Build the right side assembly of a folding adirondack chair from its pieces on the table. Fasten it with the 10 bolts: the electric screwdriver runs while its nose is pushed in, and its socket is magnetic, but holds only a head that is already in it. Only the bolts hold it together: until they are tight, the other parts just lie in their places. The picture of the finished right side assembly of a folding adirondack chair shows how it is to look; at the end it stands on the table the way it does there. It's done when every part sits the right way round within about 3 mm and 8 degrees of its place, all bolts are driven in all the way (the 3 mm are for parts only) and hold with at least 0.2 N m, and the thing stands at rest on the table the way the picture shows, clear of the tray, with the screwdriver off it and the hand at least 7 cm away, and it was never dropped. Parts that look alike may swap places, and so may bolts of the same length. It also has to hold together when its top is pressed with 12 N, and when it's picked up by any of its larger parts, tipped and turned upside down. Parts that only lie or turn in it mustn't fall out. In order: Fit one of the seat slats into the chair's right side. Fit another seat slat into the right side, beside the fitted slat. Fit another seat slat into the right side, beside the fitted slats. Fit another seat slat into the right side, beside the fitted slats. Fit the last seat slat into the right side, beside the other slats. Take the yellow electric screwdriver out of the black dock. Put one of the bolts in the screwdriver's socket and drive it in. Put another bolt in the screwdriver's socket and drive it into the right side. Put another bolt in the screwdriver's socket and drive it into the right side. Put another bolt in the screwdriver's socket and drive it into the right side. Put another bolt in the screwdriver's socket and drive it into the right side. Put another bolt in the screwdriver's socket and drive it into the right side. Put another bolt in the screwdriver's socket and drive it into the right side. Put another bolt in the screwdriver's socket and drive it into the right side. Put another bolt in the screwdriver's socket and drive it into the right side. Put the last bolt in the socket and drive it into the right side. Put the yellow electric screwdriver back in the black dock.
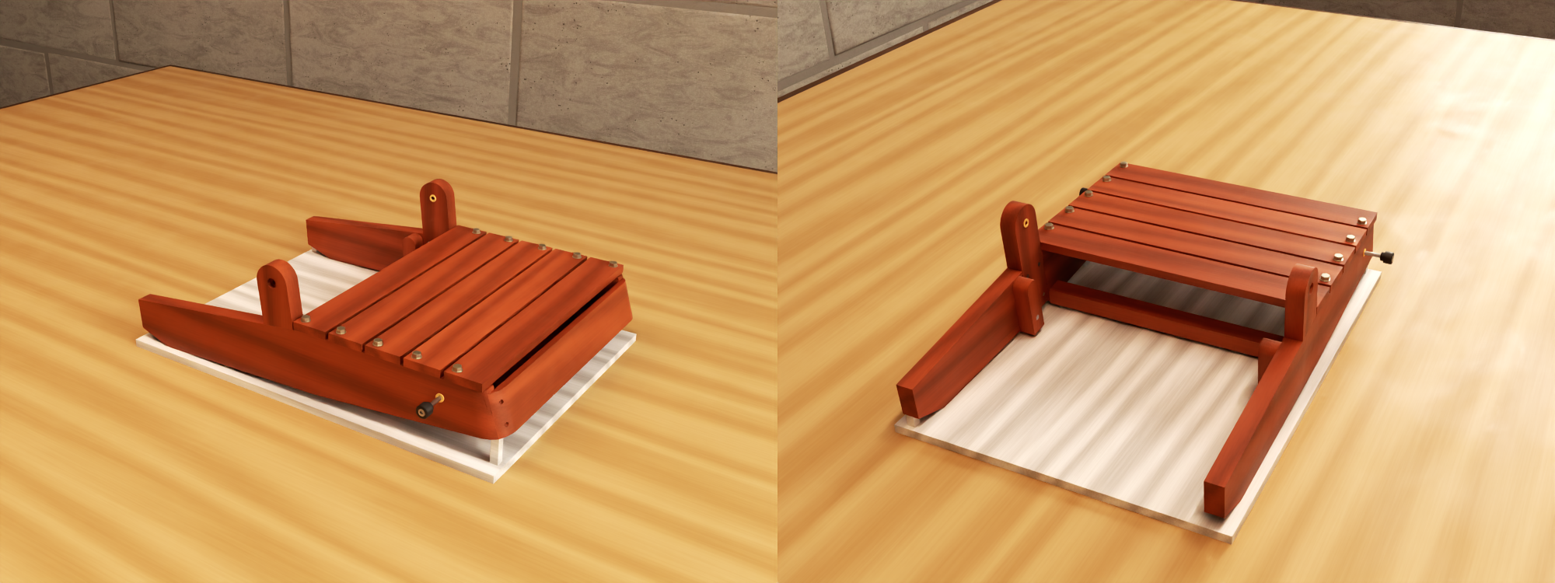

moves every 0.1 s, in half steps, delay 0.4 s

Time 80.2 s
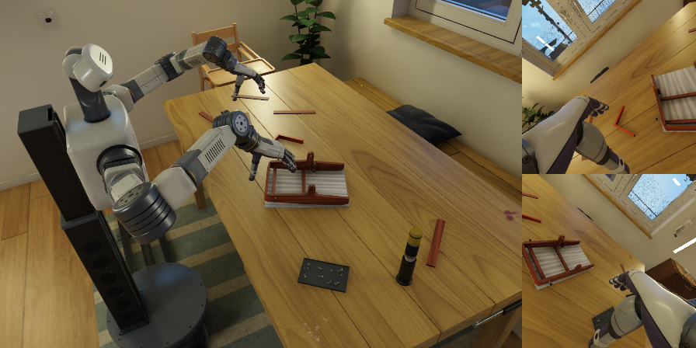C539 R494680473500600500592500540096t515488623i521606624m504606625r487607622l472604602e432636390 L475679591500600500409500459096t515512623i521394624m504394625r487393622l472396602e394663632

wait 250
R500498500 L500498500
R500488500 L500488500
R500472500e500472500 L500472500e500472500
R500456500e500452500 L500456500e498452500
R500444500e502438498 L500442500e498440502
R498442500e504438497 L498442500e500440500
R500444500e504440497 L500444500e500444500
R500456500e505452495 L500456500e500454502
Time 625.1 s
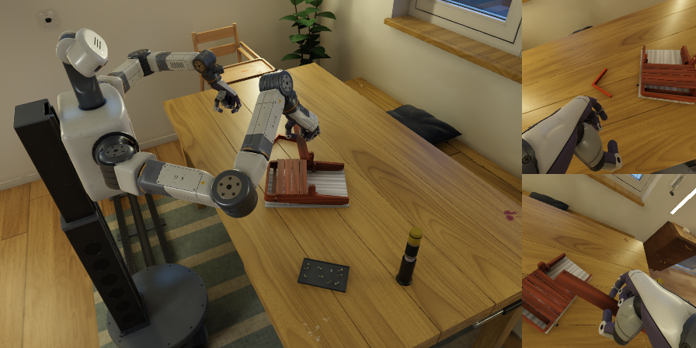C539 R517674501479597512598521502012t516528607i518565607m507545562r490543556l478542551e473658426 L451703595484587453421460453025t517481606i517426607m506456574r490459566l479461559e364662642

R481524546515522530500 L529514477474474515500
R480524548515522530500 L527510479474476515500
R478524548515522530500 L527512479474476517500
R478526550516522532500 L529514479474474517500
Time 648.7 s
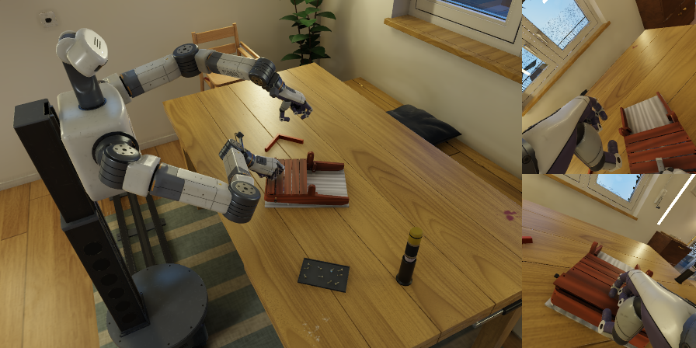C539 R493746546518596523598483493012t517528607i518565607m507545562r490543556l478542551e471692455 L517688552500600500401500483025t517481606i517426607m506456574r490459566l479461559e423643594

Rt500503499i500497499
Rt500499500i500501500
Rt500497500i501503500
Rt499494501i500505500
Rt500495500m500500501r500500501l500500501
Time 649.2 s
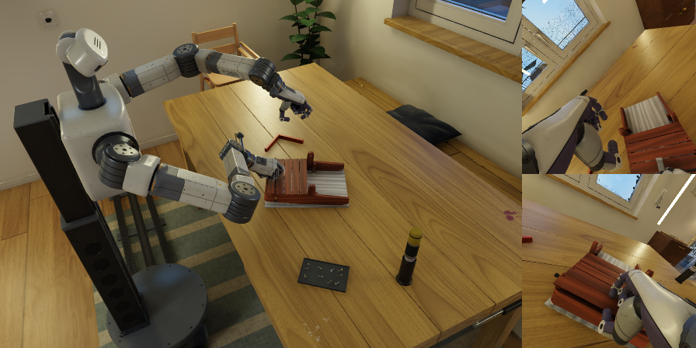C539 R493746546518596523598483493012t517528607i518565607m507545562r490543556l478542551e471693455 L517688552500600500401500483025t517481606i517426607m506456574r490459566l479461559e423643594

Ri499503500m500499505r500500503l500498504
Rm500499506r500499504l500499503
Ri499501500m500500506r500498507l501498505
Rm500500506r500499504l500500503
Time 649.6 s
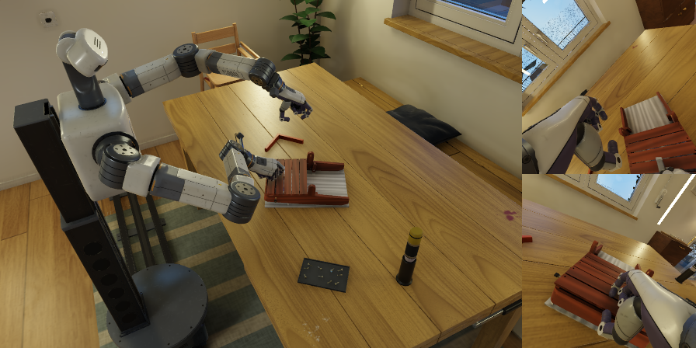C539 R493746546518596523598483493016t517525607i518568607m507545562r490543556l478542551e471693455 L517688552500600500401500483025t517481606i517426607m506456574r490459566l479461559e423643594

R502500500498500498500m500500505r500501503l500500503
R504500499m500499504r500500502l500500502
R506500499500500498500r500500502
hold
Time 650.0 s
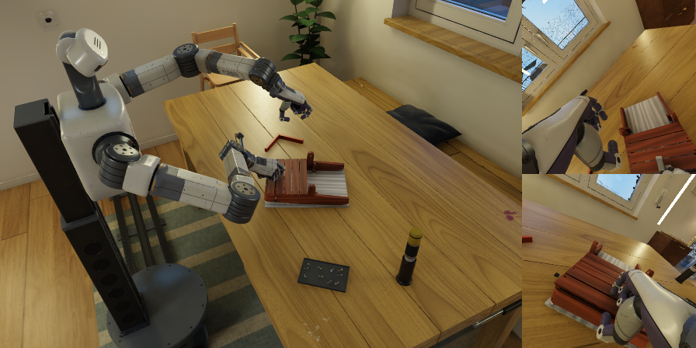C539 R493746546518596523598483493020t517522607i517571607m507544568r490541560l478540555e471693455 L517688552500600500401500483025t517481606i517426607m506456574r490459566l479461559e423643594

Rr500499501l501500501
hold
Rr500499501
Rl500499501
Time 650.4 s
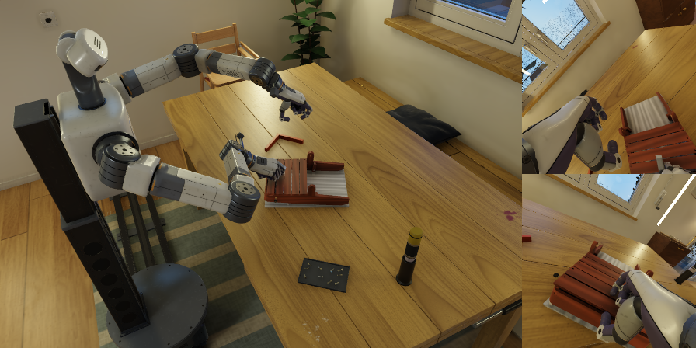C539 R494746546519596522598482493020t517522607i517571607m507543574r490541564l478540558e471693455 L517688552500600500401500483025t517481606i517426607m506456574r490459566l479461559e423643594

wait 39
R502500500
hold
R504500499
hold
hold
R502500500
hold
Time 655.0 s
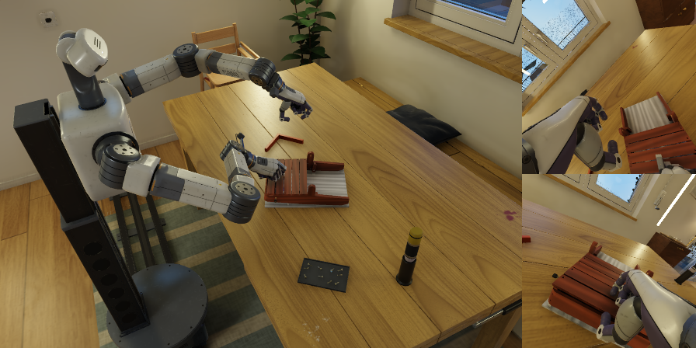C539 R494746545519596522598482493020t517522607i517571607m507543574r490540566l479539560e471693455 L517688552500600500401500483025t517481606i517426607m506456574r490459566l479461559e423643594

R504500499
hold
hold
Rt500501500
hold
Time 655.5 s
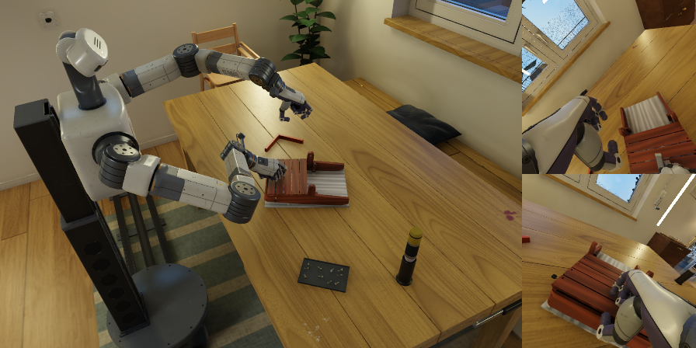C539 R495746545519596522598482493020t517522607i517571607m507543574r490540566l479539560e471693454 L517688552500600500401500483025t517481606i517426607m506456574r490459566l479461559e423643594

R498498500
R498496500t500499499i500502500
R496494501
R496490501t500499500i500501500
R496486501e507490503
R498482500
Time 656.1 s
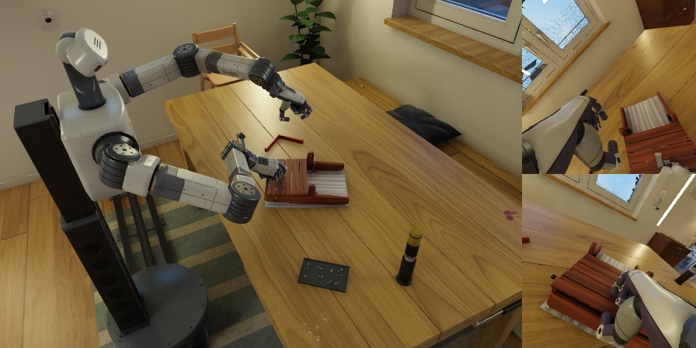C539 R495746545519596522598482493019t517523607i517571607m507543574r490540566l479539560e471693454 L517688552500600500401500483025t517481606i517426607m506456574r490459566l479461559e423643594

R498486500
R500490500
R500496500
hold
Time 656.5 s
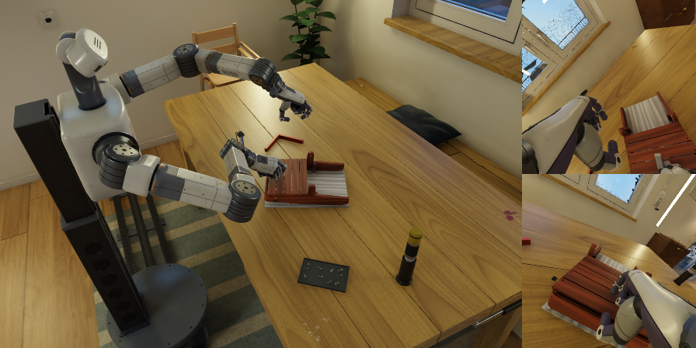C539 R494744545519596522598482493021t517522606i517572607m507543574r490540566l479539560e472692454 L517688552500600501401500483025t517481606i517426607m506456574r490459566l479461559e423643594

hold
hold
hold
hold
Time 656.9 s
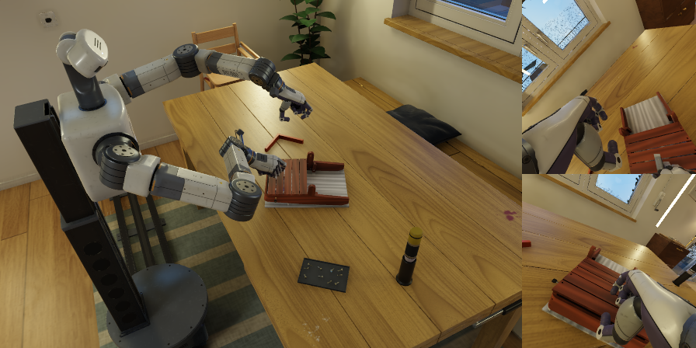C539 R494742546519596522598482493021t517522606i517572607m507543574r490540566l479539560e472691454 L517688552500600500401500483025t517481606i517426607m506456574r490459566l479461559e423643594

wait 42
R500496500
R500488500
R499474496500498500500
R498462488498496500500
R497448472494488501500
R494438454492480501500e510452441
R495432434490474504500
